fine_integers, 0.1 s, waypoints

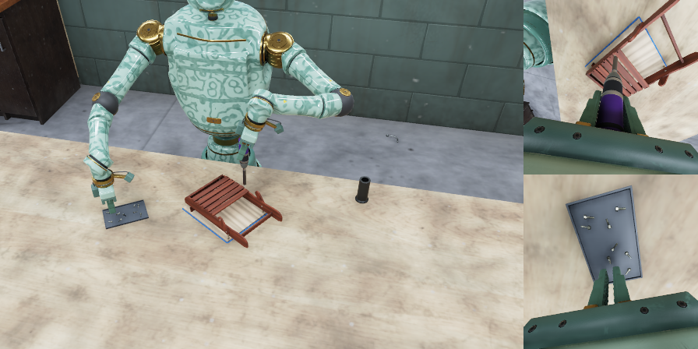R 593 -244 39, 0 0 -100, 83 56 0, 9. L 431 185 230, 3 -34 -94, 100 8 1, 32. Base. Camera 1659 533 1214, -74 -17 -65, -22 98 0
59343,-24434,3933,-14787,-27707,43,946,43092,18473,23026,19408,21009,-3386,3177,0,0,0

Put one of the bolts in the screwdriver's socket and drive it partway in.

59336,-24450,3933,-14878,-27640,-92,973,43148,18676,22978,19402,21011,-3378,48,4,-32,0
